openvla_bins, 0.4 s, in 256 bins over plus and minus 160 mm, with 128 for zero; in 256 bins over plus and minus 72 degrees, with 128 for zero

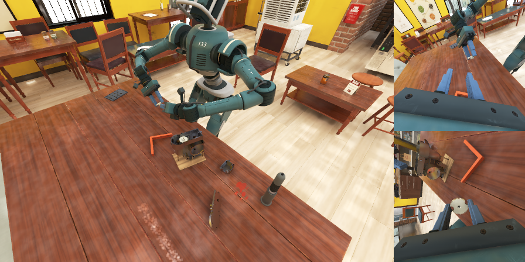R -227 -169 1050, 50 86 7, -76 39 52, 39. L -151 -118 867, -62 -22 76, 76 10 65, 32. Base. Camera 766, 1 -72 -70

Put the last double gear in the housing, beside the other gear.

135 126 69 95 149 106 1 112 107 141 150 119 135 75 128 128 128
